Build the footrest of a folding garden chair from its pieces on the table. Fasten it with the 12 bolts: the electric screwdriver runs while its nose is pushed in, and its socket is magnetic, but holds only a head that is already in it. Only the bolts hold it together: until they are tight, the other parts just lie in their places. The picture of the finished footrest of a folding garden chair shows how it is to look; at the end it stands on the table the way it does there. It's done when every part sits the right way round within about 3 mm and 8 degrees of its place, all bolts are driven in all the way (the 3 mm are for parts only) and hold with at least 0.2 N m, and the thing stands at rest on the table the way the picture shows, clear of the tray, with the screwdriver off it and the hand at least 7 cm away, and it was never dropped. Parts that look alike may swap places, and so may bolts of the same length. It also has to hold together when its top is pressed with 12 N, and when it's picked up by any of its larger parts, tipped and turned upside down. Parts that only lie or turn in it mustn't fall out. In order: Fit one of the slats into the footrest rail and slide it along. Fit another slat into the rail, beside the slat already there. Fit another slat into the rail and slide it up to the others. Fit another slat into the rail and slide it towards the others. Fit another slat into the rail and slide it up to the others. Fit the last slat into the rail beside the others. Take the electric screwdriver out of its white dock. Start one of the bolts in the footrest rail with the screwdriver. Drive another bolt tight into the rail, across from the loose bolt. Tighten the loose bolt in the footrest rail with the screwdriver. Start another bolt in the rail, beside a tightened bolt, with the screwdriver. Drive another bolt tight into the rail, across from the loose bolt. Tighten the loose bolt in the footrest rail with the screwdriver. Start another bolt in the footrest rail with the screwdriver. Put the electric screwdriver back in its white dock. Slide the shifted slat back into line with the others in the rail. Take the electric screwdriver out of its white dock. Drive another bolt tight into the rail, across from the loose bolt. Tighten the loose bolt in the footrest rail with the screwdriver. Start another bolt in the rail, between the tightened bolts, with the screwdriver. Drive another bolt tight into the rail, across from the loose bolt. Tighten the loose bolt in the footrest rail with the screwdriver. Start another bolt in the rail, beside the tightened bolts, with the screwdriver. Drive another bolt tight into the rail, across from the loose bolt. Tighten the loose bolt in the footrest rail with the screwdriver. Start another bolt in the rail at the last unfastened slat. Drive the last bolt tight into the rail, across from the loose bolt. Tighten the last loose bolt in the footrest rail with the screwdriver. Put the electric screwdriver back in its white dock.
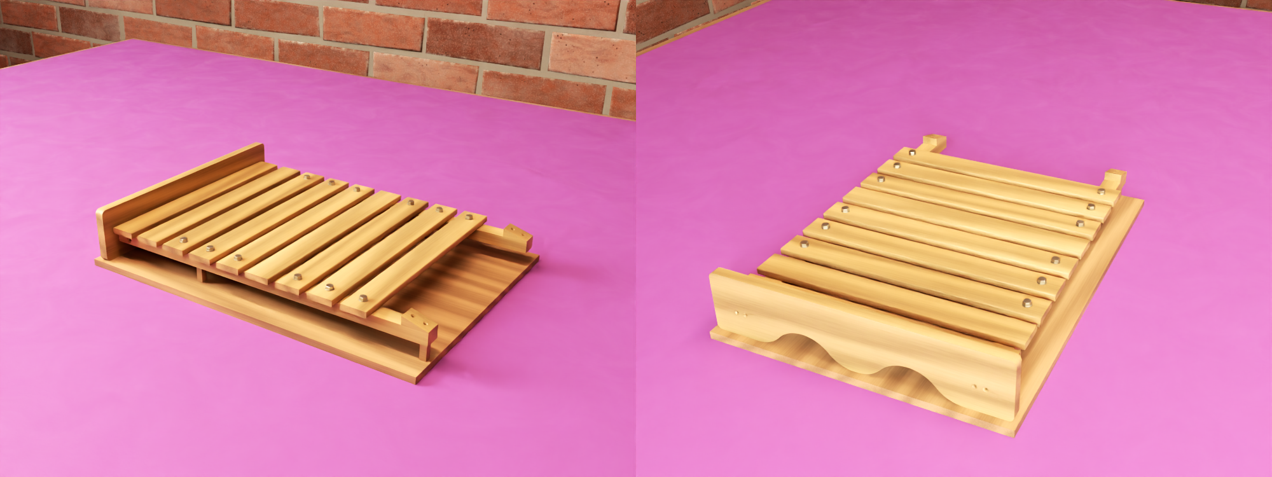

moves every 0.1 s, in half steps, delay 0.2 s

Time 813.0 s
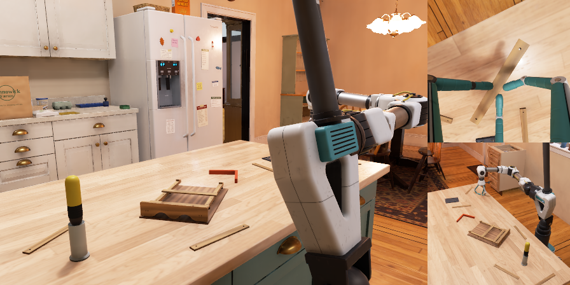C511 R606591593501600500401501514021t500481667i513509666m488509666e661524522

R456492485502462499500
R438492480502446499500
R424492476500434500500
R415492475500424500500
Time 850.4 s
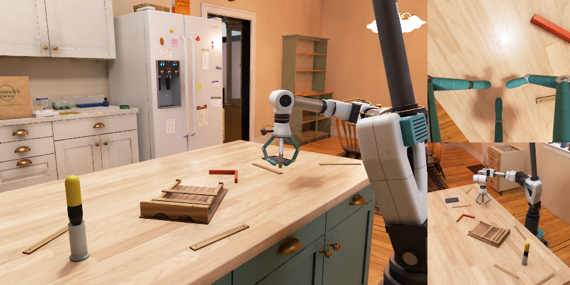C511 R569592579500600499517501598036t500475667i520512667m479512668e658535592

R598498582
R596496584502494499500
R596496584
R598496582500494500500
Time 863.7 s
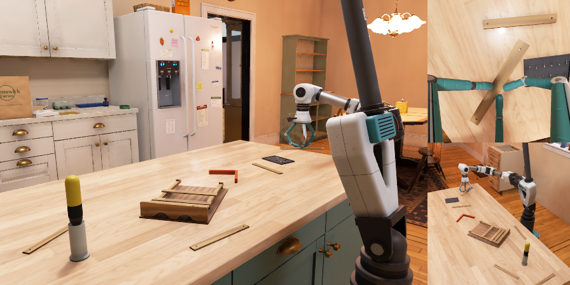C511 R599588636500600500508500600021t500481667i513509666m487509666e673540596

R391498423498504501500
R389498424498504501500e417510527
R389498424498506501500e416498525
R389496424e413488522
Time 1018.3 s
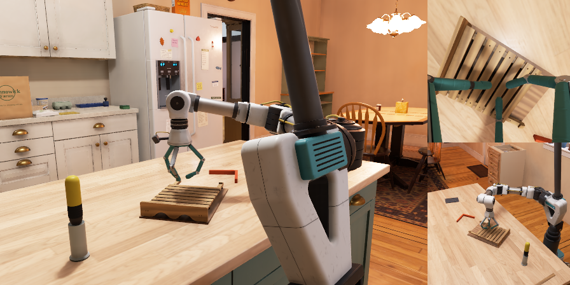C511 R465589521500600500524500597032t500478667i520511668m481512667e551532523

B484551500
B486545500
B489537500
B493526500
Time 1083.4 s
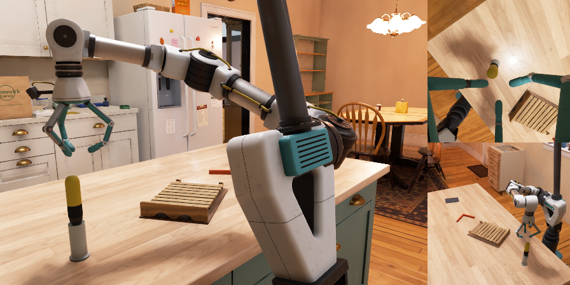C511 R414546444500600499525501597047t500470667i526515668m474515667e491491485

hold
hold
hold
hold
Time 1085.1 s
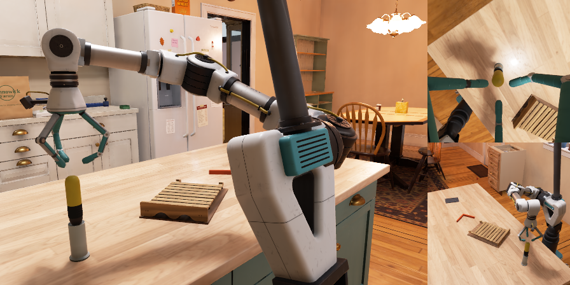C511 R413554441499600498526503597047t500470667i526515668m474515667e490495486

R500580497
R500584497
R502584496
R502584496
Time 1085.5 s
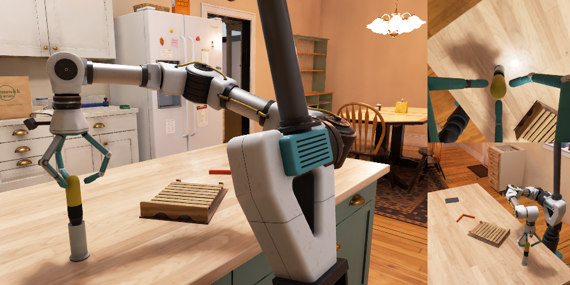C511 R413568440498600497526504597047t500470667i526515668m474515667e489502490

R500582497
R500576497
R497560497
R497540497
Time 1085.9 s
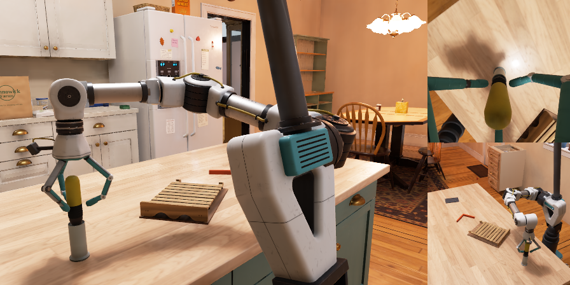C511 R413582440498600497526504597047t500470667i526515668m474515667e488509492

R497520497
hold
hold
hold
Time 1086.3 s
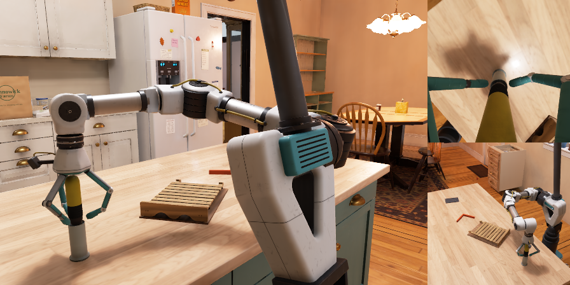C511 R412587440498600497526504597047t500470667i526515668m474515667e487512492

R502498499
hold
R502500499
R500504497
R500508497
R500508497
R500510500
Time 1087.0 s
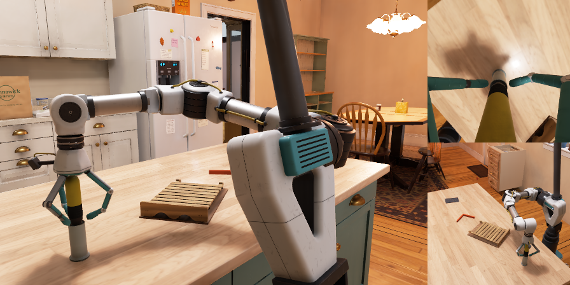C511 R412588440498600497526504597047t500470667i526515668m474515667e487512492

R500508500
R499510498
R500508497
R502510496
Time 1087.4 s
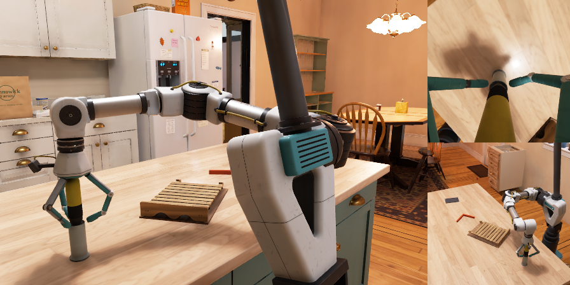C511 R412589440498600497525504597047t500470667i526515668m474515667e487513493

R502498499
hold
hold
hold
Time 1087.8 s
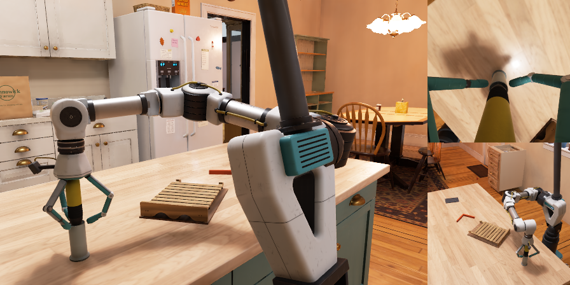C511 R412590440498600496525504597047t500470667i526515668m474515667e487513493

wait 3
R500496497
R502492496t500501500i499499500m501499500
Rt500507500i494497500m506497500
Rt500512500i490494500m510494500
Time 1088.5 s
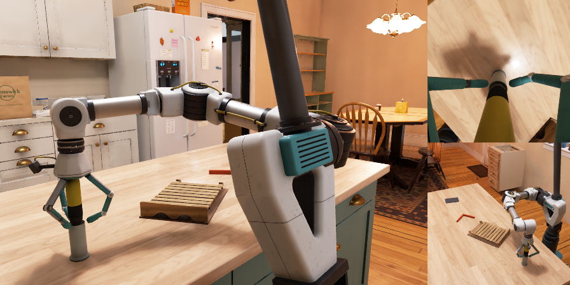C511 R412589440498600497526504597047t500470667i526515668m474515667e487513493

R502496499t500512500i490494500m510494500
Rt500511500i490494500m510494500
Rt500505496i494496496m506497496
Rt500515489i483490488m516490488
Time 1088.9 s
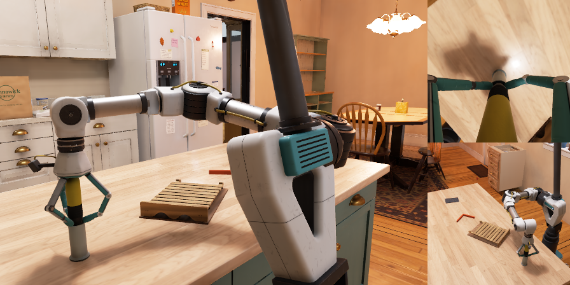C511 R412589440498600497525504597026t500481669i517510669m483510669e487513493

Rt500523482i474485479m526485479
Rt500523483i474485480m526485480
R502494499t500521486m525485482
R502492499i475485482m524484483
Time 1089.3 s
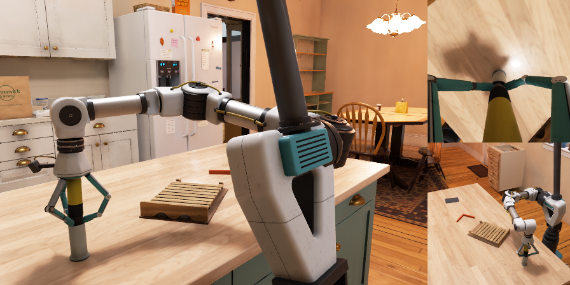C511 R412589440498600497525504597022t500483665i515509666m485510666e487513493

hold
hold
Rt500520487
hold
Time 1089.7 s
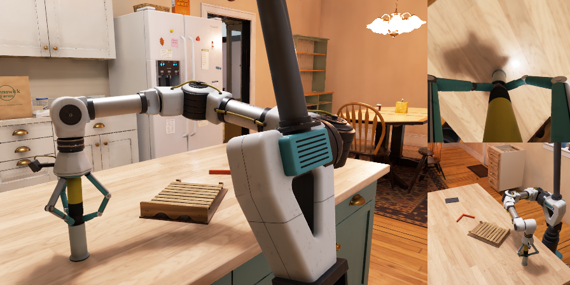C511 R412589440498600497526504597022t500483665i515509666m485510665e487513493

Rm524484482
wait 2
R502492499
R502484499t500520488
R500474497m524483482
R500470497
R500458497
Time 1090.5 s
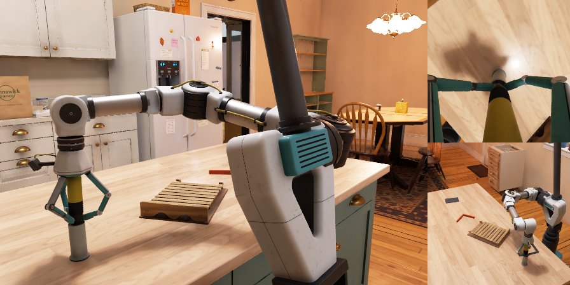C511 R412587440498600497526504597022t500483665i515509666m485510665e487512493

R500444497
R500428497
R500418497
R503414497
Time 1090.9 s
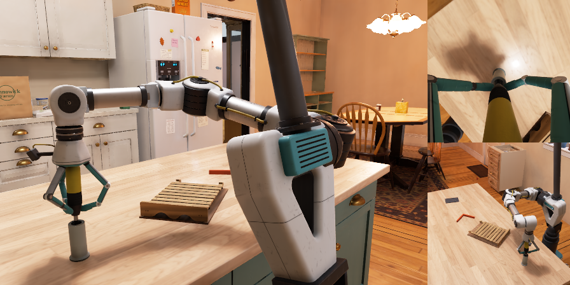C511 R412579440498600497526504597022t500483665i515509666m485510666e488508491

R503414497
R502424496
R502440496
R502462499
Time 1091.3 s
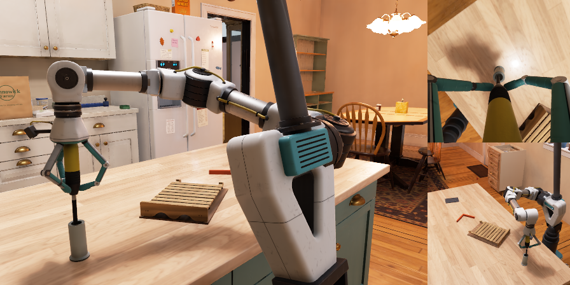C511 R412567440498600496526504597022t500483665i515509666m485510665e489503490

R502478499
hold
hold
Ri475485481
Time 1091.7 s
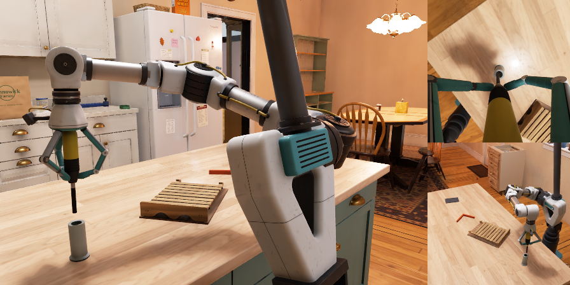C511 R412561440498600497526504597022t500483665i515509666m485510665e489500488

hold
hold
Rt500519489
hold
hold
Rm525484481
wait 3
Ri476484481
hold
hold
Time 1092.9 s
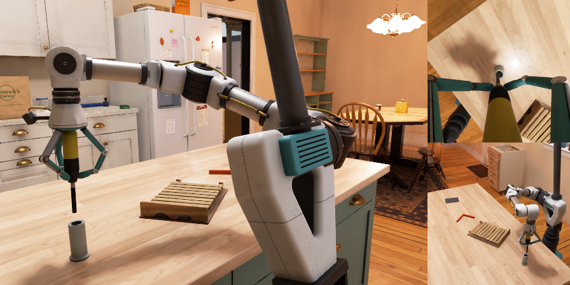C511 R412561440498600497526504597022t500483665i515509666m485509665e489500488

hold
hold
hold
Ri475485481m524483481
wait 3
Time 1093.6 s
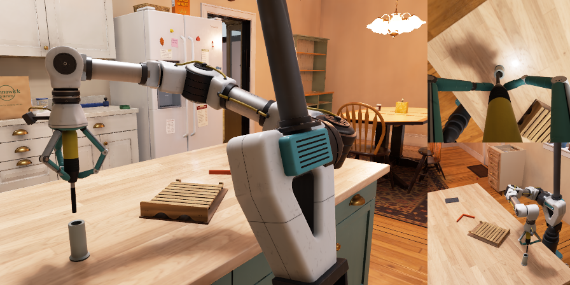C511 R412561440498600497526504597022t500483665i515509666m485509665e489500488

Rt500519489
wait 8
Rt500519490m525483481
hold
hold
hold
hold
hold
B500499500
B500496500
B500490500
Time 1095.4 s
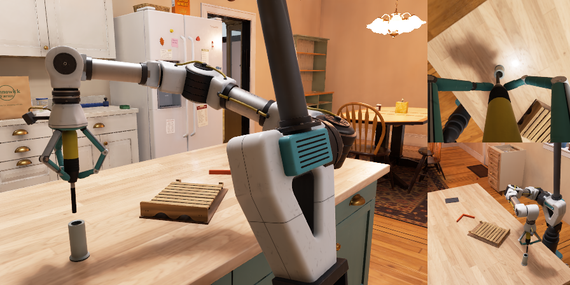C511 R412561440498600497526504597022t500483665i515509666m484509665e489500488

B500482500
Ri476484480 B500475500
B500470500
B499465500
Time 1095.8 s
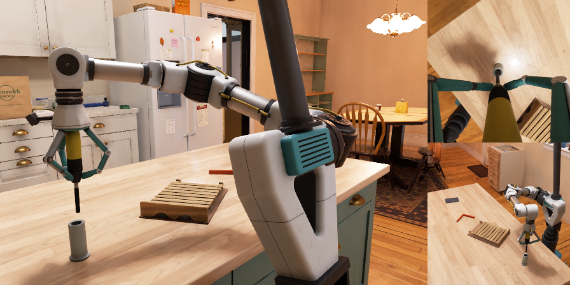C511 R415561443499600497525503597022t500483665i515509666m484509665e492500491

B499460500
B500456500
B500451500
B499445500
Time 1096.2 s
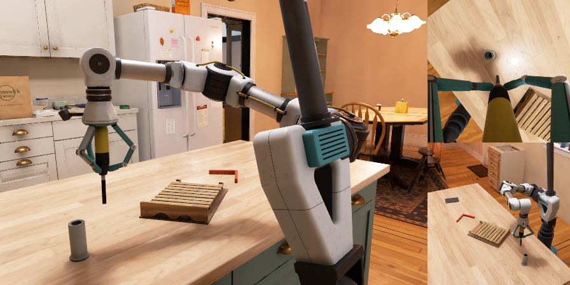C511 R428561455498600496526504597022t500483665i515509666m484509665e503500502

B499440500
B500436499
B500433499
Rm525483480 B499431500
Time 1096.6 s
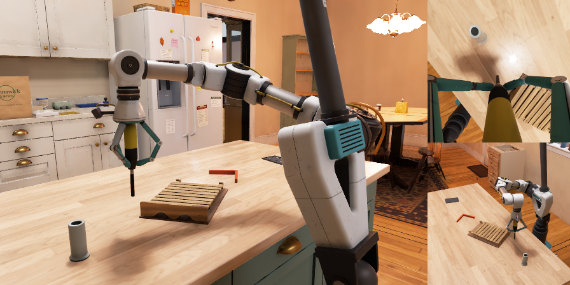C511 R447561474498600497526503597022t500483665i515509666m484509665e525499524

B499430500
B500429500
B500428500
B499426499
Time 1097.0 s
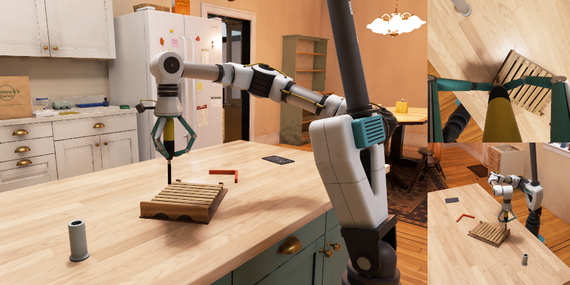C511 R469561496498600497526504597022t500483665i515509666m484509665e546500544

B499425499
B499425500
B499427500
B499429500
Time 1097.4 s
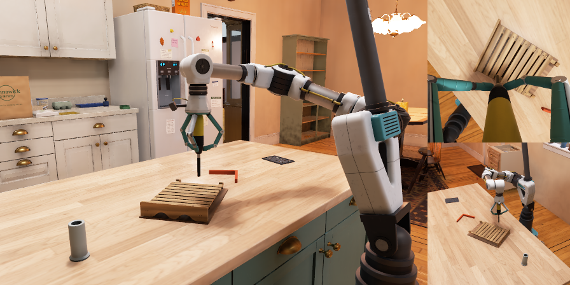C511 R492561519498600497526504597022t500483665i515509665m485509665e569500567

B500432500
B500435500
B500438499
B499441499
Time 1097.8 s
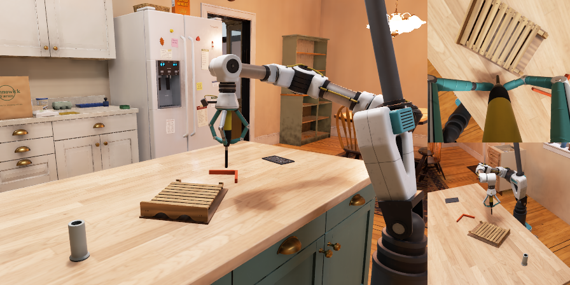C511 R513561540498600496526504597022t500483665i515509665m485509665e590500587

B499445500
B499449500
B500454500
B500459500
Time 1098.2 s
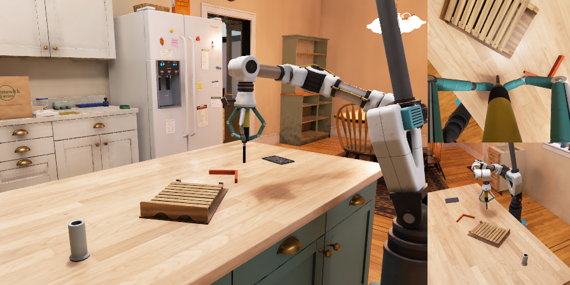C511 R531561557498600496526504596022t500483665i515509665m485509665e607500605

B500465500
R496498493 B499472500
B500478500
B500483500
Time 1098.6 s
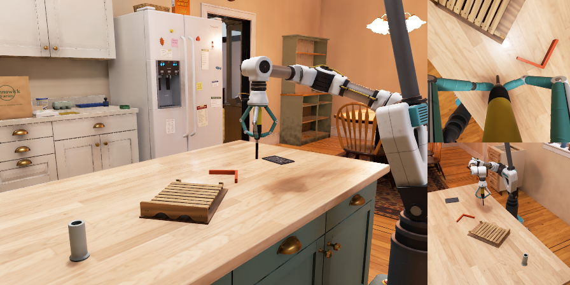C511 R541561567498600496526504597022t500483665i515509665m485509665e616500613

B500488500
hold
hold
hold
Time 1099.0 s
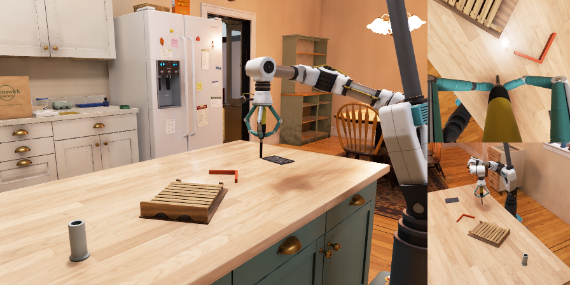C511 R545561572498600496526504597022t500483665i515509665m485509665e622500619

hold
hold
hold
hold
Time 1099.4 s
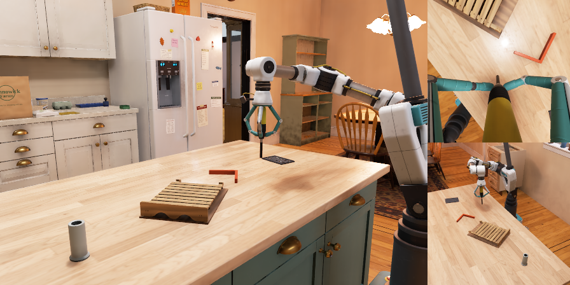C511 R545561571498600497526504597022t500483665i515508665m485509665e622500619

hold
hold
hold
hold
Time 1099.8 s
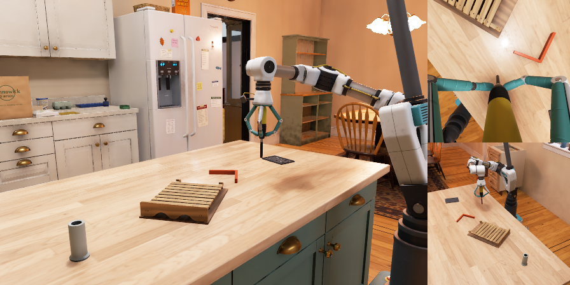C511 R545561572498600496526504596022t500483665i515509665m485509665e622500620

hold
hold
hold
hold
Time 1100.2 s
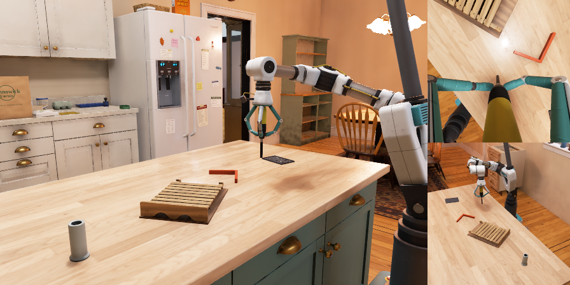C511 R545561571498600497526504597022t500483665i515508665m485509665e622500619

Rt500519490
Ri476485481
hold
hold
hold
hold
hold
hold
hold
hold
hold
Rm525483479
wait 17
R505488506494502500500
R513478521483506499500
R528466544465512496500
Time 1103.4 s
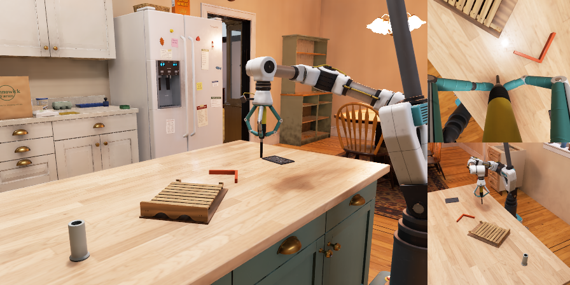C511 R545561572498600496526504596022t500483665i515509666m485509665e622500620

R546456568448518492500
R563450588437524489500
R574450600433528484500
R581452605435528477500
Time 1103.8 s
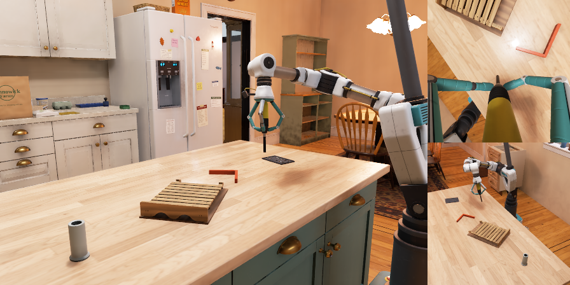C511 R551554579500596471535527590022t500483665i515509666m485509665e631506635

R582454601437528473500
R582456598440528470500
R585460595444528469500e582566564
R590462594447528467500
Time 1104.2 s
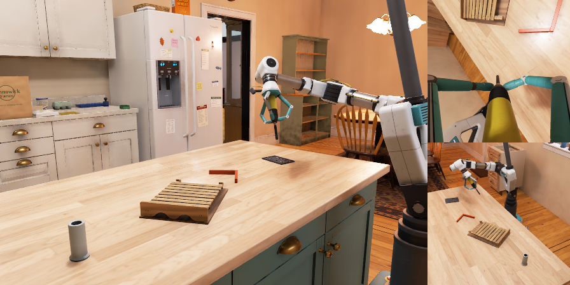C511 R566546595504578437554551567022t500483665i515508666m485509665e646519651

R594466593450526467500
R596468589451526465500
R595468587453526467500e596552541
R595466585454528466500
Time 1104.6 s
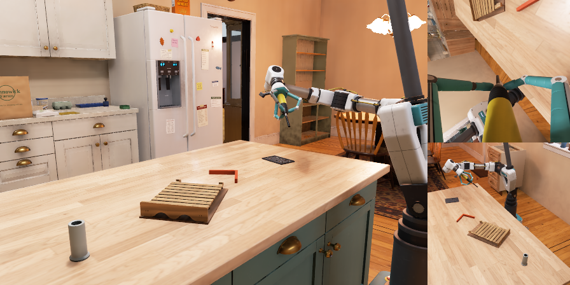C511 R581538609504554416573556539022t500483665i515508666m485509665e661530661

R596466583456528467500
R596466583456528467500
R599466583454528468500
R601464582452528470500e624538511
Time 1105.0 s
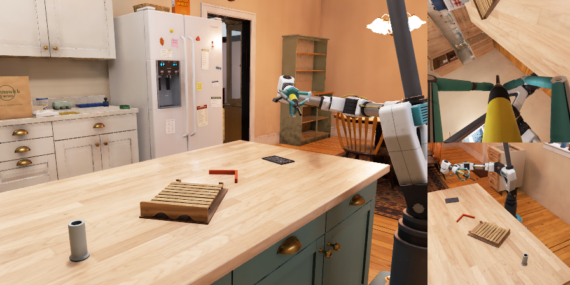C511 R596532624497530405588547511022t500483665i515508666m485509665e680538666

R602466581451528471500
R604468580449530475500
R605472581445530476500m525482480
R605476578439530482500e643530476
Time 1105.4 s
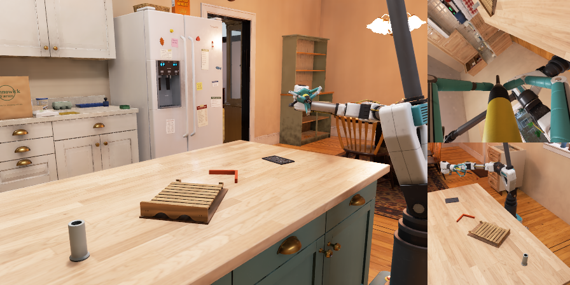C511 R612524638482503402594531484022t500483665i515508665m485509665e703544668

R603480572433528487500
R592492560431526494500
R576506545432520501500
R553516528441514506500
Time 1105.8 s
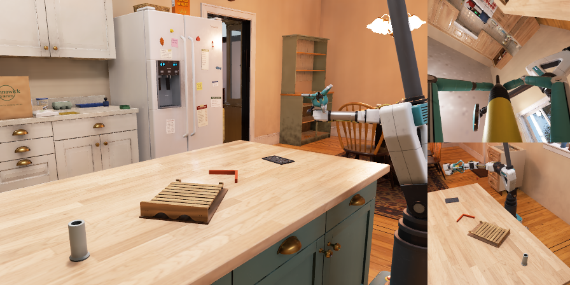C511 R629519652465469412591512460022t500483665i515508665m485509665e728548663

R533520516456508507500
R517514507473504505500
hold
R502500496496500501500
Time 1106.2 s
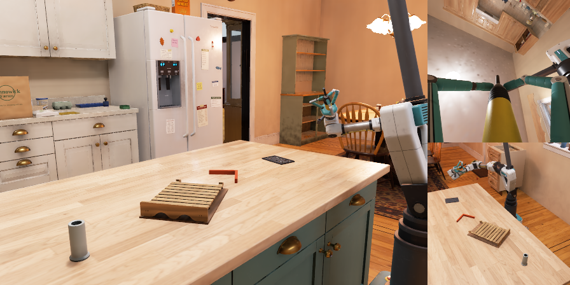C511 R636520657461444427588501452022t500483665i515508665m485509665e739552658

Ri476486480
hold
hold
Ri476486481
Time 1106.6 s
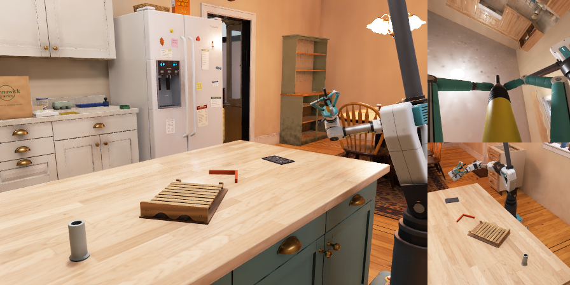C511 R636521658461442428588501452022t500483665i515508665m485509665e739552658

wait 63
R500496497503502500500
R497496497510510505500
R493502501518520511500
R481514509527532519500
R470534518537542524500e494504502
